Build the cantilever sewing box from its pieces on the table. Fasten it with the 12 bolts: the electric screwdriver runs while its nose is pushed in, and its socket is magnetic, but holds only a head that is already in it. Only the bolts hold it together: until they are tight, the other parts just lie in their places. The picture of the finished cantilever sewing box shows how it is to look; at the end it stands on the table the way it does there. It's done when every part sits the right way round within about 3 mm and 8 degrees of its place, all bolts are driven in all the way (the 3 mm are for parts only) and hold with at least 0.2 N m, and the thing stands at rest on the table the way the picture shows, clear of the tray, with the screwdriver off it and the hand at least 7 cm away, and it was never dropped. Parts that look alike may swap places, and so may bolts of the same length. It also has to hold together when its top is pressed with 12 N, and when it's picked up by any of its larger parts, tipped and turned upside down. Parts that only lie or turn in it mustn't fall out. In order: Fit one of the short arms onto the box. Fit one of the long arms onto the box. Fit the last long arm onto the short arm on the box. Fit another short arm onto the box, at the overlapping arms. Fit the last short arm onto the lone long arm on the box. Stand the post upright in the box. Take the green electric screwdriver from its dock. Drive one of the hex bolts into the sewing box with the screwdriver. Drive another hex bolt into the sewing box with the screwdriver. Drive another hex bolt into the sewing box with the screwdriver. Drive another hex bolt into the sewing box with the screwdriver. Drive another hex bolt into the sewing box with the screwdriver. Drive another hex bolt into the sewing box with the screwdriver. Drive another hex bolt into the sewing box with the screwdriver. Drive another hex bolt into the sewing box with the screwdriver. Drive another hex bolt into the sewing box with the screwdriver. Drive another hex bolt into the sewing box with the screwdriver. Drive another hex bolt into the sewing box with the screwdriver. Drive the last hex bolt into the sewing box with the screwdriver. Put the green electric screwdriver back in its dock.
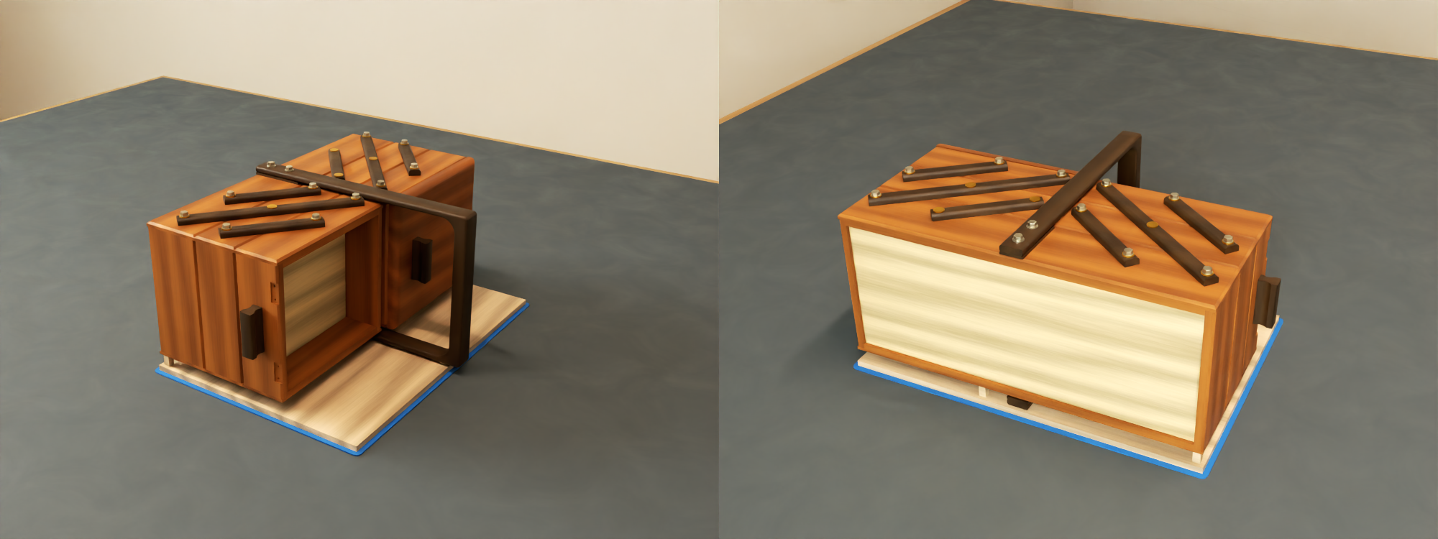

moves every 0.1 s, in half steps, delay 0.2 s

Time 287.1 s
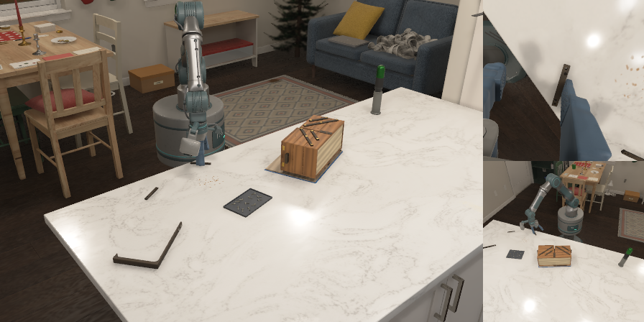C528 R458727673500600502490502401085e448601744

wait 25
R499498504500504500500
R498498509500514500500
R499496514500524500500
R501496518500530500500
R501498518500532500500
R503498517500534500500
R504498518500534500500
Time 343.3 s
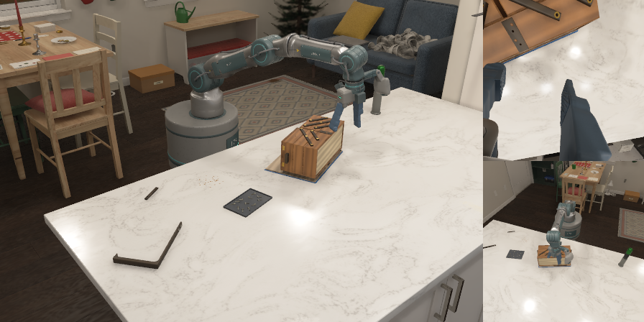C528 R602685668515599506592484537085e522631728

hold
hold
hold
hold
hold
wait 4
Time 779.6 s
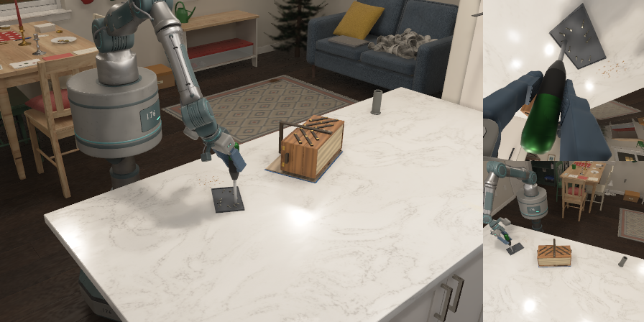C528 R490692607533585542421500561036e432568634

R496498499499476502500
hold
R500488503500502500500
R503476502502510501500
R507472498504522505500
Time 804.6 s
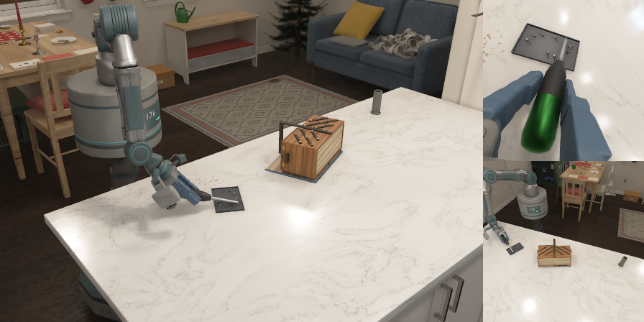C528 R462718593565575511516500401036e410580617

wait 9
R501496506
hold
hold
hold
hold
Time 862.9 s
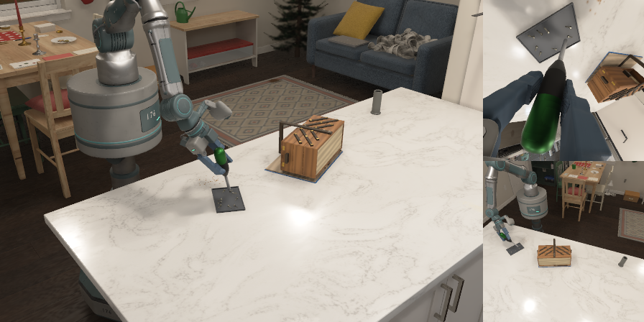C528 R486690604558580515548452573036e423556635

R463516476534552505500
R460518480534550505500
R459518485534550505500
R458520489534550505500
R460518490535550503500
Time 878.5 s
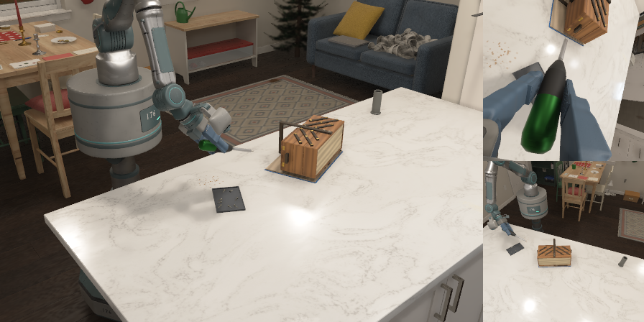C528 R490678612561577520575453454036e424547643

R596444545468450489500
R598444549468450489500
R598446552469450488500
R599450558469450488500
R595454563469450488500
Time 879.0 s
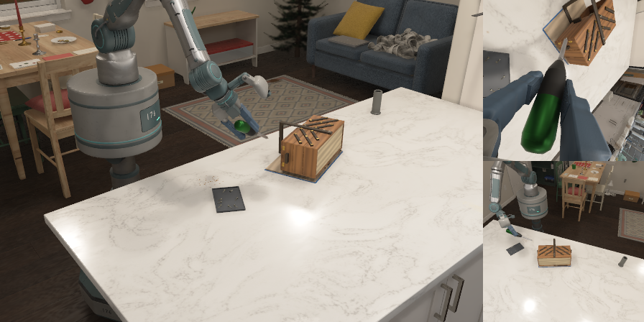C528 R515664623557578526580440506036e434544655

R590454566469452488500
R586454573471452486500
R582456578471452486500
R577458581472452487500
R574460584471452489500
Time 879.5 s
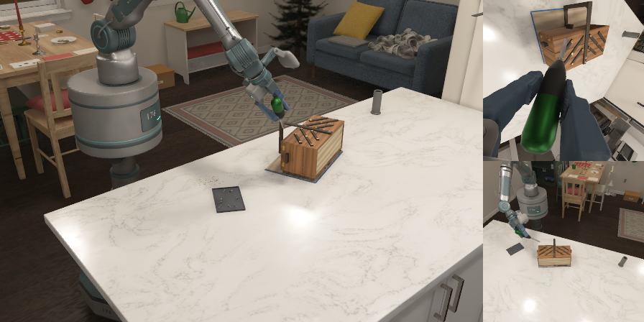C528 R539654639553580529560441554036e443544666

R574462589471452486500
R574462592471452486500
R573466593471452486500
R573468593471452486500
R570474594469450485500
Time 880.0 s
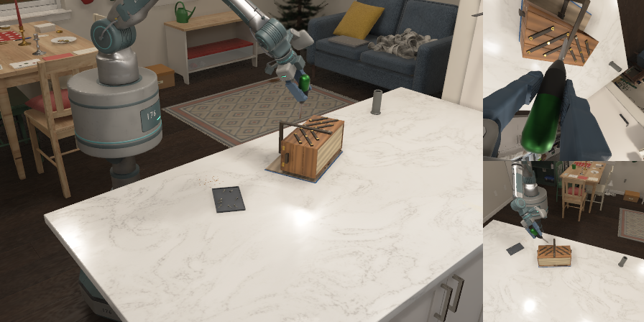C528 R558645661549582529524455586036e451545678

R566474596469450485500
R562480598469452485500
R559482598469452485500
R558494597471456486500
R559504593475460487500
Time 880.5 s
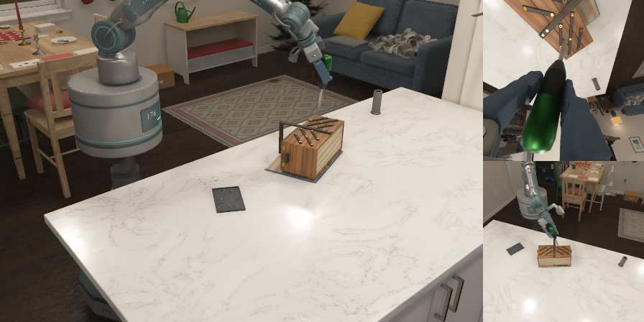C528 R576641685547584527479480596036e460551691

R552524578483470490500
R545538558490480493500
R526546529495490496500
R508542509
R495524496
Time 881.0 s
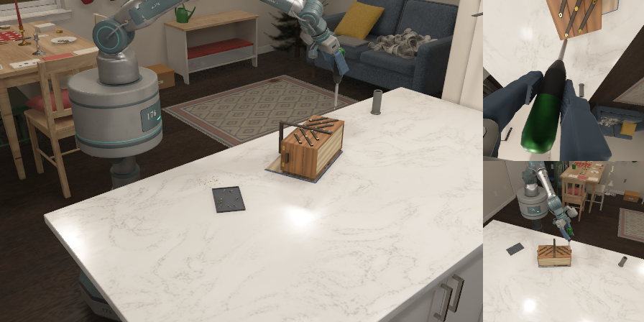C528 R590647705546585526452499588036e469563699

hold
hold
hold
hold
hold
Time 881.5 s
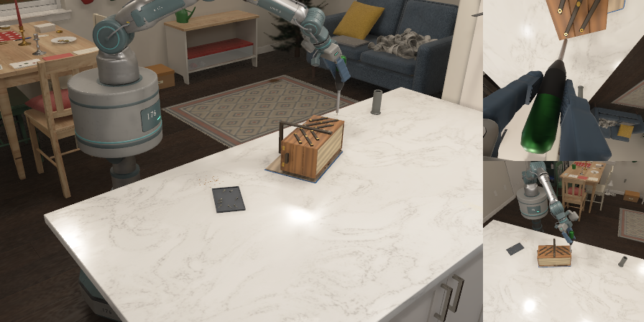C528 R590652705546585526452500587036e470565699

hold
hold
hold
hold
hold
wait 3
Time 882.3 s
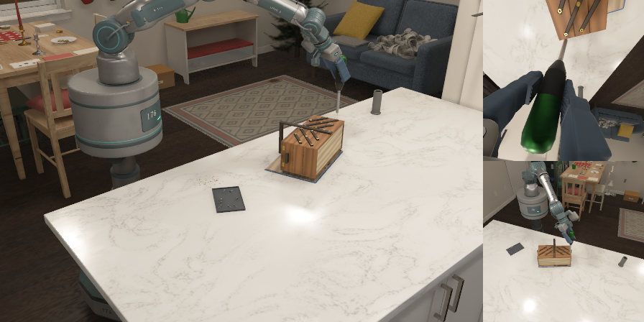C528 R590652705546585526452499588036e470565699

hold
hold
hold
hold
hold
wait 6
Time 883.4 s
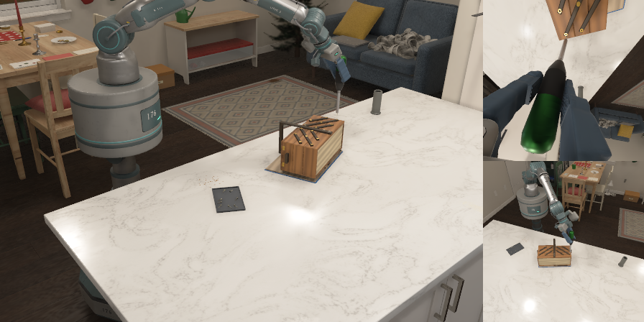C528 R590652705546585526452499588036e470565699

R495498496
R496502495
R496506492
R496506492
R495506494
R495504496
R496502499
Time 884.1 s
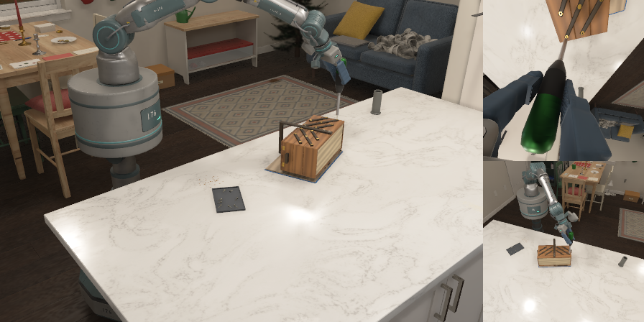C528 R590654704546585526452499588036e471566698

R496502499
hold
hold
R497494498
hold
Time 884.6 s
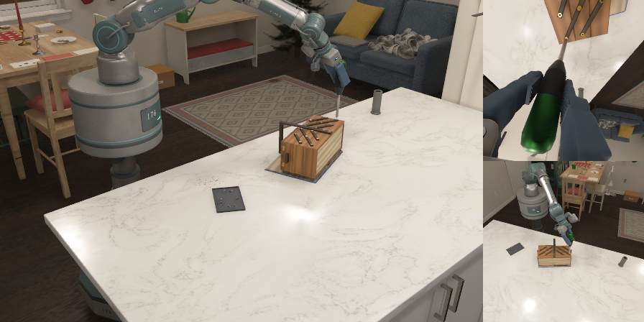C528 R590656704546585526452499588036e471567698

hold
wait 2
R496498499
R496504499
R496508499
R497508498
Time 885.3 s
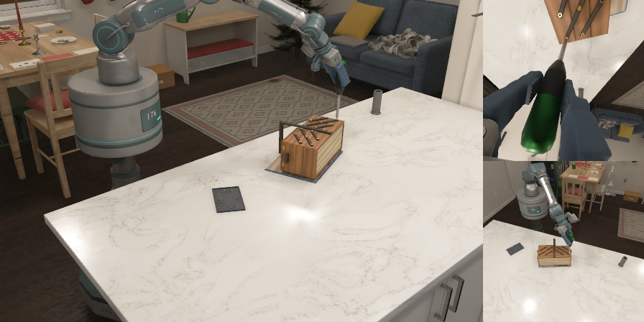C528 R590657704546585526452499588036e471567698

R497510498
R497510498
hold
hold
R496508499
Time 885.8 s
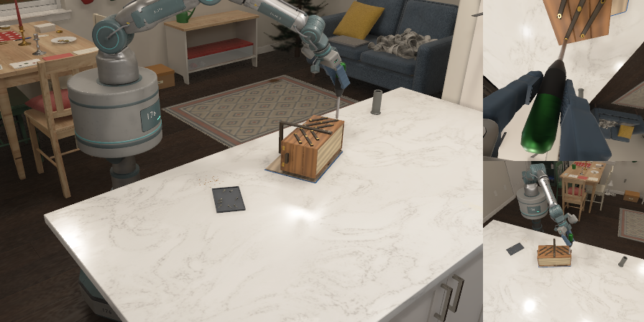C528 R590658704546585526452499588036e472568698

hold
R496508499
R497508498
hold
hold
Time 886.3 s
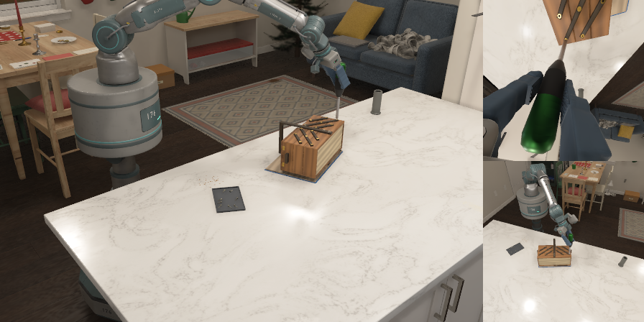C528 R590658704546585526452499588036e472568698

R496508499
R496510499
hold
hold
hold
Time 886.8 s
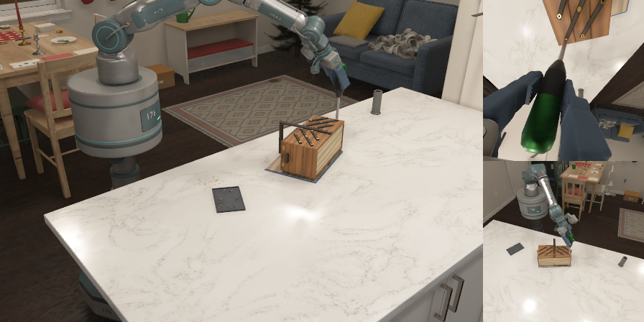C528 R590658704547585526452499588036e472568698

hold
hold
hold
hold
R497510498
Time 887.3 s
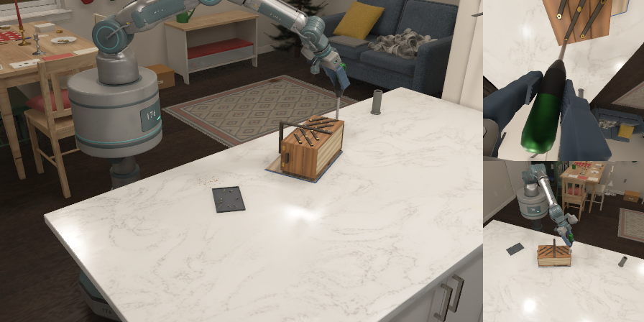C528 R590658704546585526452499587036e472568698

hold
hold
R496508499
hold
hold
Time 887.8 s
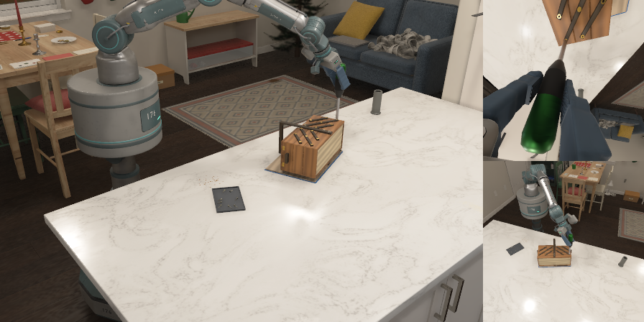C528 R590659704546585527452499587036e472569698

hold
R497508498
hold
R496510499
hold
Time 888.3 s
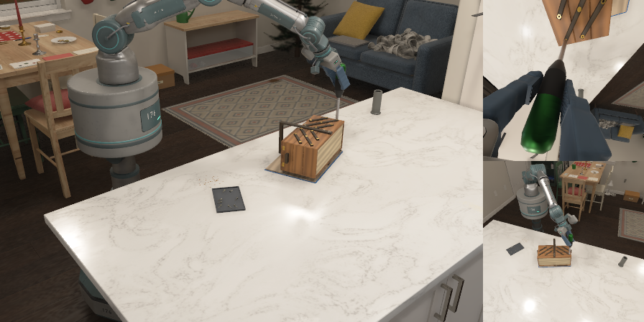C528 R590659704546585526452499587036e472569698

R496508499
hold
hold
hold
R497510498
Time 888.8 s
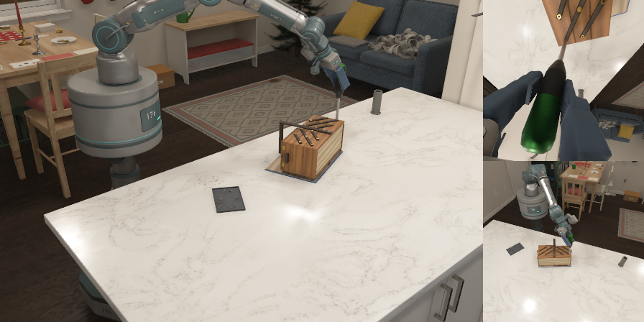C528 R590659704546585526452499587036e472569698

hold
R497508498
R496508499
hold
hold
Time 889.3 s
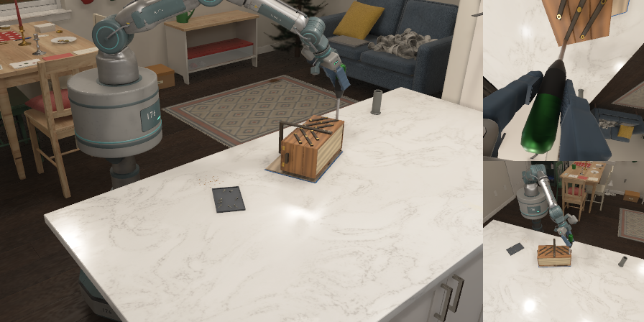C528 R590659704546585527452499587036e472569698

hold
R497508498
hold
hold
hold
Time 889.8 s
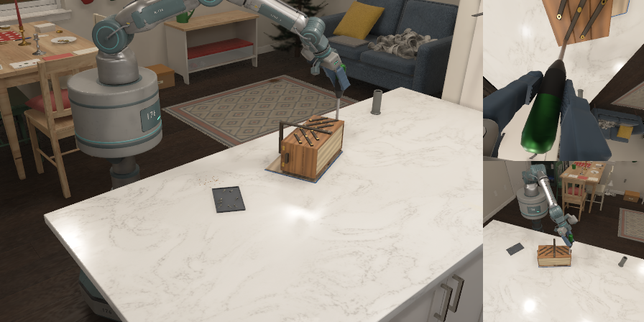C528 R590659704546585527451499587036e472569698

hold
hold
hold
hold
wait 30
R496502499
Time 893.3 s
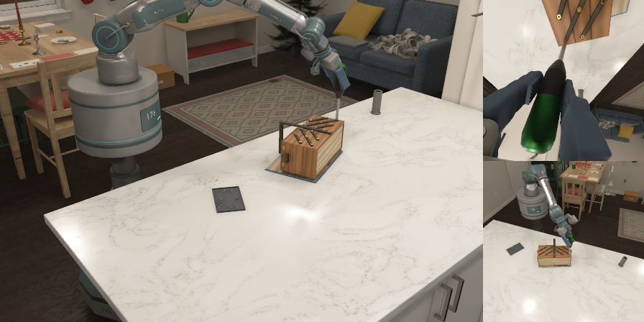C528 R590659704546585526452499587036e472569698

R496496499
R496492499
R496486499
R492470497
R484446491498498499500
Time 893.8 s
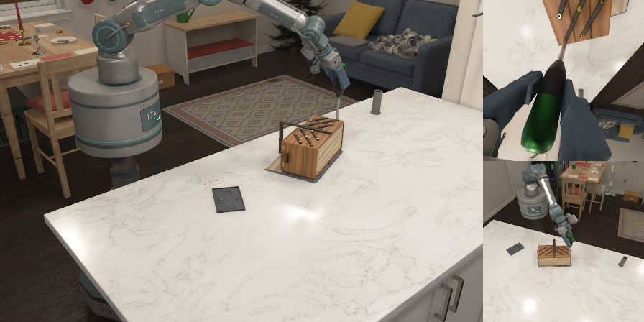C528 R590658704546585526452499587036e472568698

R459432475498494499500
R434440459500490500500
R417460441500482500500
R410478434500474500500
R404494432500468503500
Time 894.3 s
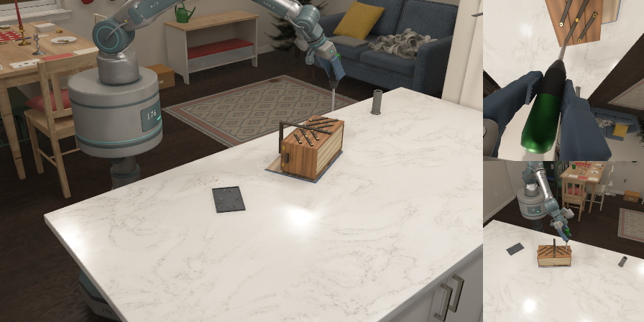C528 R579646697545584529446500584036e463554694

R402500433500466503500
R400504434499464502500
R400508434500464500500
R402508431500464500500
R403510429499464502500
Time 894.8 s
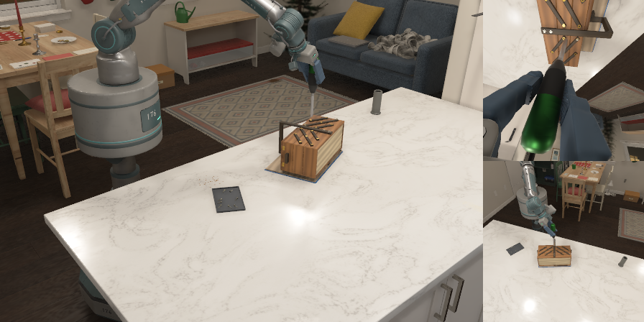C528 R556647680535584541424500565036e454546683

R403512429499464502500
R403516429499464502500
R402520431502464501500
R402522431500464500500
R402522431499466502500
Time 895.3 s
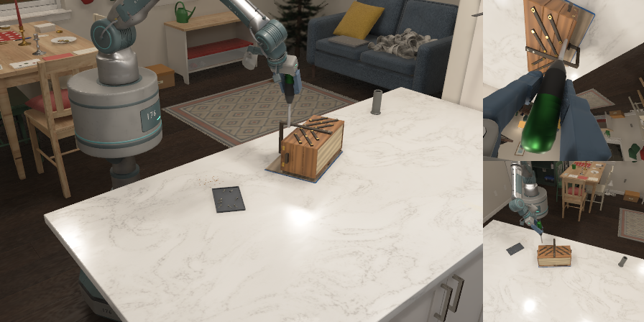C528 R532651662521584549408500538036e448546671

R404522432499464502500
R405524433499464502500
R408528433500464500500
R408530433499464502500
R410534434499464502500
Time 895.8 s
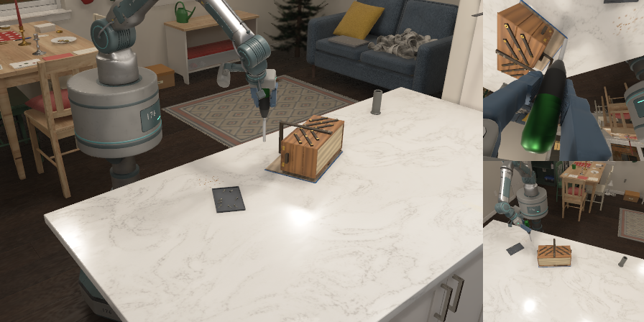C528 R509657645505584554400501509036e443549659

R412540438499464502500
R413548439500464500500
R419558441500466500500
R428566442500470500500
R444574454499478502500
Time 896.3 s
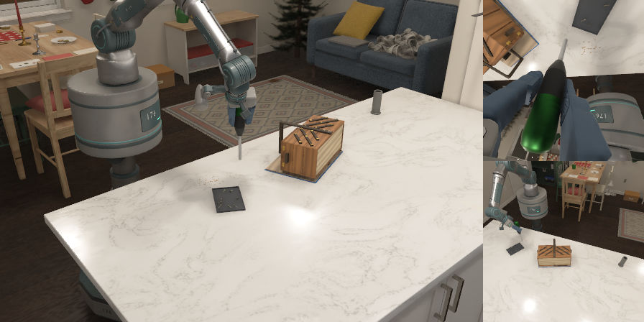C528 R487668628489584553402501479036e441557648

R461574469497486500500
R479566485
R488554496
R494532501
hold
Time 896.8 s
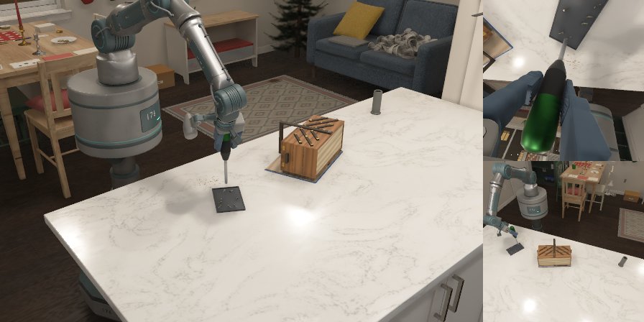C528 R479686620483584551405500468036e442568641

hold
hold
hold
hold
hold
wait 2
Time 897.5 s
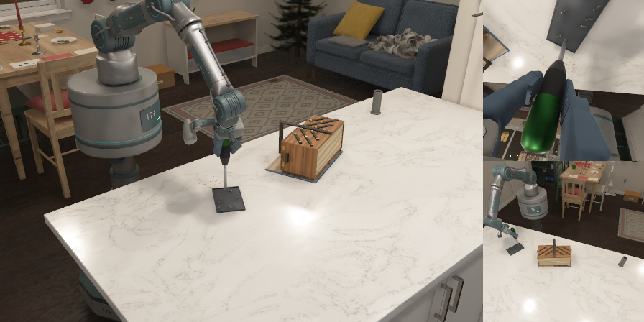C528 R479688620483584551405500468036e442569641

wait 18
R500496503
R508500506
R514506508
R518510509
R518510509
R510510507
R502510504501500498500
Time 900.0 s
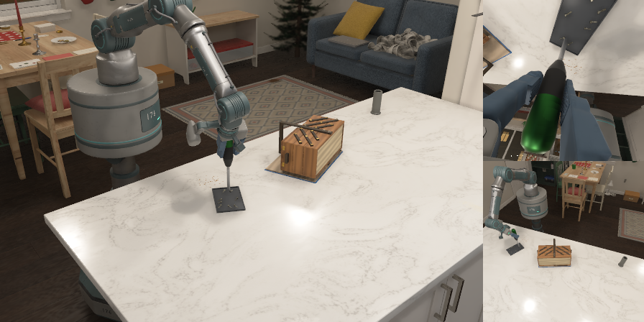C528 R482690622483584551405500468036e444572641

hold
hold
hold
hold
hold
hold
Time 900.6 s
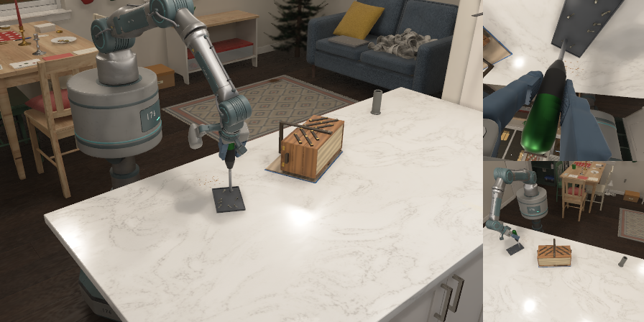C528 R483692622483584551405501468036e445574641

R500498503500502500500
R501498506500512500500
R502498507500524500500
R504498508500536500500
R506498509500542500500
R506498512500548500500
R506498512500550500500
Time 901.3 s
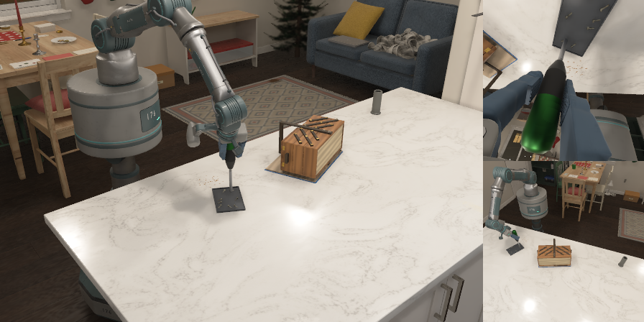C528 R483692623492584554401500486036e442571639

R506498509500550500500
R506500509500550500500
R506498509500550500500
R506498509500546500500
R507498508500538500500
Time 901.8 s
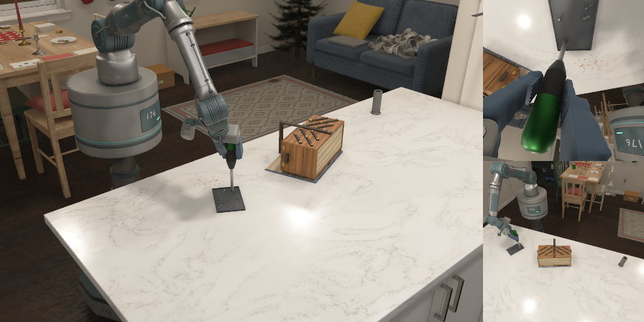C528 R485692625516584551404501529036e436563639

R505498506502528501500
R502498504502514501500
hold
R498498503500500500500
hold
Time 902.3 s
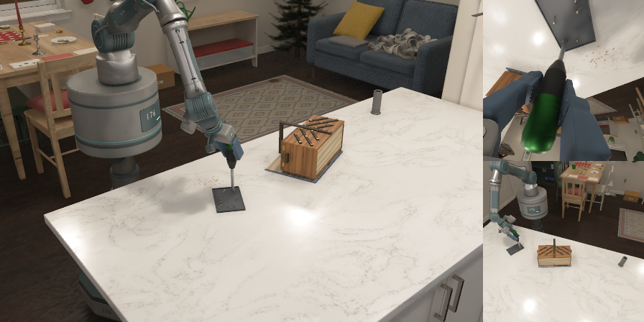C528 R487692626529584546415500552036e434560640

hold
hold
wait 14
R500494503500502500500
R500484503502506501500
R503474500504514505500
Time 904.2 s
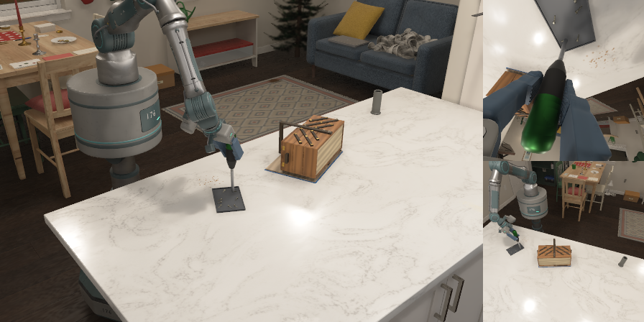C528 R487692626529584546415500552036e434560640

R506474495507526508500
R510482490510536507500
R510490483513546509500
R511492478516552512500
R511492475519556511500
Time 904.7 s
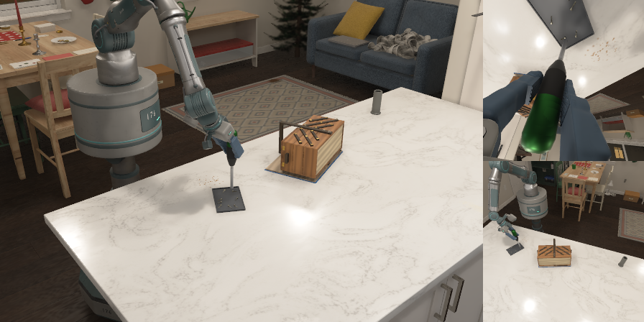C528 R489688624533583544428492569036e432558640

R507494473519556511500
R505496469521556513500
R502498467522556511500
R498500466522558511500
R492502467522558511500
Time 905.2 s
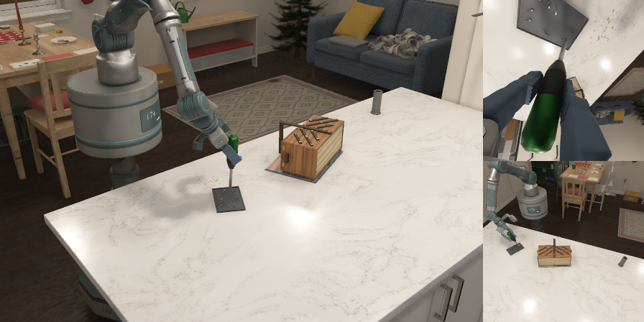C528 R491688617544581540470471591036e430559637

R488502466525556511500
R485504467525554511500
R480508466527554510500
R477510471527554510500
R472512470527554510500
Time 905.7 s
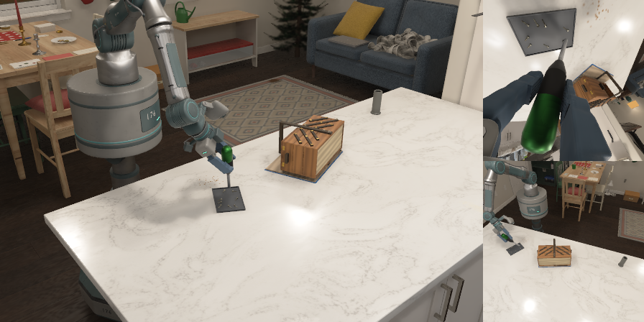C528 R489690608554578532519451585036e425562633

R471512472527554510500
R467514474529554511500
R463516476530554510500
R461518479530552510500
R460520483531552508500
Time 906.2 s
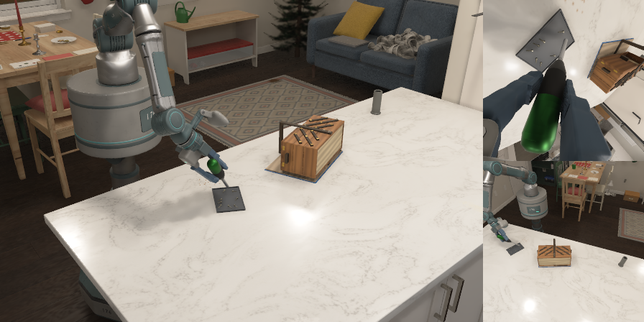C528 R482694600560576525558437551036e419564628

R459520488533552509500
R457522491533552509500
R456520495533550509500
R456520500535550510500
R455520504536550509500
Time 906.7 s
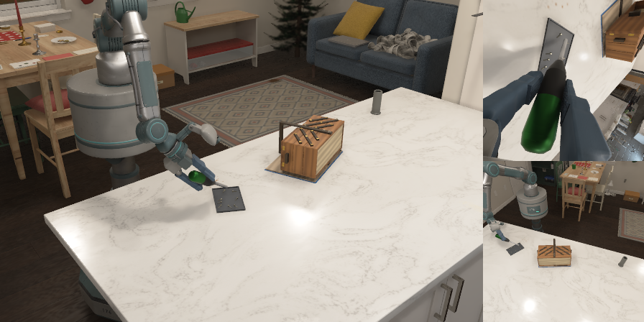C528 R472700596564574518576434500036e413568624

R456520510536548509500
R457520515536548509500
R459516519537548510500
R459516525538548508500
R462514529538548508500
